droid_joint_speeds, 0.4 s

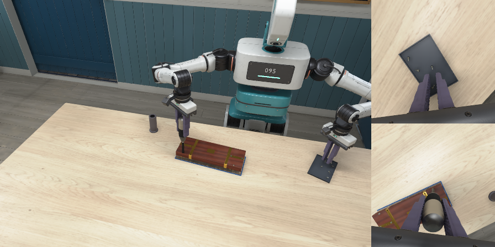R joints 80 59 -59 99 -91 113 78, 452 -341 178, -1 1 -100, -65 -76 0, 37. L joints 47 71 -49 128 -101 98 4, 343 309 46, 0 1 -100, -74 -67 0, 14. Torso joints 276. Base. Camera 1331 -130 938, -76 -17 -62, -22 97 0

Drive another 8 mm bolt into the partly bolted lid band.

[0.06, -0.02, 0.02, -0.02, 0.03, 0.07, 0.01, 1.00, -0.05, -0.04, -0.05, -0.03, -0.09, -0.06, -0.04, 0.92, 0.000, 0.000, 0.000, 0.000]
